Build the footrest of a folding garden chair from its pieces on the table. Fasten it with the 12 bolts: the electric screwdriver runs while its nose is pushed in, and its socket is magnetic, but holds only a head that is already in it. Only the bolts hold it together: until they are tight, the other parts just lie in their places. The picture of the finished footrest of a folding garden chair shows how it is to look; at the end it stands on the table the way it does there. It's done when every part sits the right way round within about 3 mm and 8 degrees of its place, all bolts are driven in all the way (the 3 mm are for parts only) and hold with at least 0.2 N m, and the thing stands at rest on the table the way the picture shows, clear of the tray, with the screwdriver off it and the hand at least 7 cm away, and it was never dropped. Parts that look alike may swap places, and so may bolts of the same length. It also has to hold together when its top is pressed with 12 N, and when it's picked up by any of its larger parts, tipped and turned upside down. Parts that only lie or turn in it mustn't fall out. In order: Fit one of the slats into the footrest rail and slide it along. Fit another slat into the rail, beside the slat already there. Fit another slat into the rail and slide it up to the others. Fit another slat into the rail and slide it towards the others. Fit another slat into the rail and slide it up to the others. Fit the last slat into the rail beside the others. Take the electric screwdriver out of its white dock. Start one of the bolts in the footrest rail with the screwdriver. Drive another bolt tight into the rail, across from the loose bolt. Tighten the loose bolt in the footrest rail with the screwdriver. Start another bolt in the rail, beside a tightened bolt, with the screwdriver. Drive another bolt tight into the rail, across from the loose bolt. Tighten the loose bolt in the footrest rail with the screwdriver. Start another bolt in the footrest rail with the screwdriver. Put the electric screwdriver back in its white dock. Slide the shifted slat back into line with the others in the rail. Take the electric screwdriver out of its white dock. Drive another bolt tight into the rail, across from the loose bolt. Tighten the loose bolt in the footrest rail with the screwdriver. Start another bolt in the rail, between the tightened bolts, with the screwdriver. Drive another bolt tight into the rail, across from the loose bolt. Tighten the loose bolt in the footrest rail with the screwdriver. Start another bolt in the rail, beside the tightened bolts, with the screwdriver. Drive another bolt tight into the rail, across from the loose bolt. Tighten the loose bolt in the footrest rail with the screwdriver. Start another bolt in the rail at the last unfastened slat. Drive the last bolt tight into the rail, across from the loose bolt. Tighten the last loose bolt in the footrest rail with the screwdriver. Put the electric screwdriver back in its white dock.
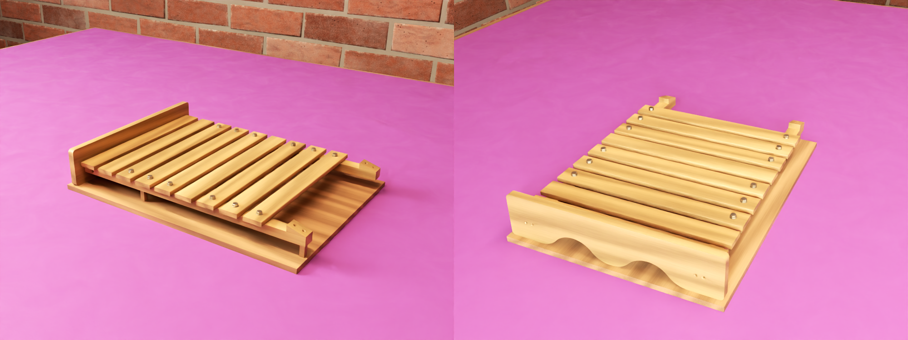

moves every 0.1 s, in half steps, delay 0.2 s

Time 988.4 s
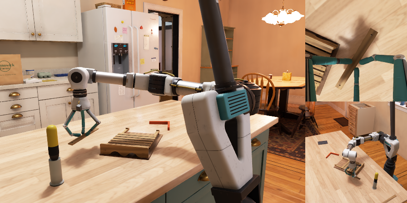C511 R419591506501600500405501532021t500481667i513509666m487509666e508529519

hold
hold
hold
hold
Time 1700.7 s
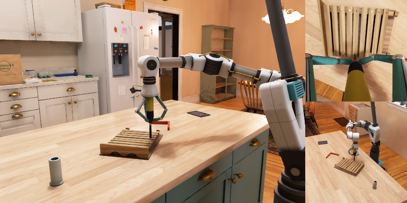C511 R495580520500600503567498574020t500483666i513507666m484508666e576508555

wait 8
R503496500i482489486
hold
R502498499501500502500
R502498499
R502500499
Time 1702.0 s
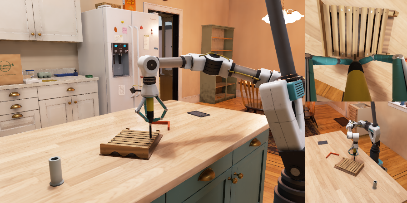C511 R495580520500600503567498574020t500483666i513507666m484508666e576508555

hold
R500498500
hold
hold
hold
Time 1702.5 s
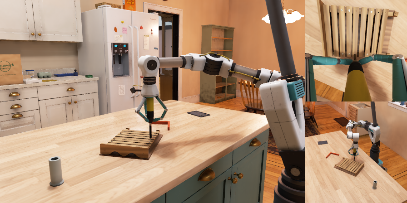C511 R495580520500600503567498574020t500483666i513507666m484508666e576508555

hold
hold
Re496514501
hold
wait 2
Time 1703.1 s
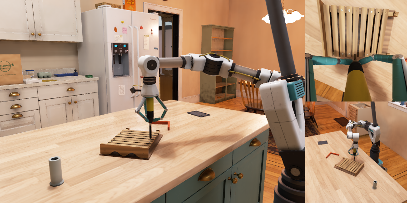C511 R495580520500600503567498574020t500483666i513507666m484508666e576509556

hold
hold
hold
hold
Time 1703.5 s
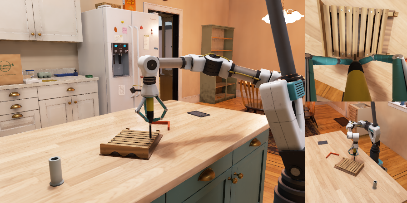C511 R495580520500600503567498574020t500483666i513507666m484508666e575509556

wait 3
R503498497
hold
R505496496
Rm527481475
R503496495
hold
R502496496m527481476
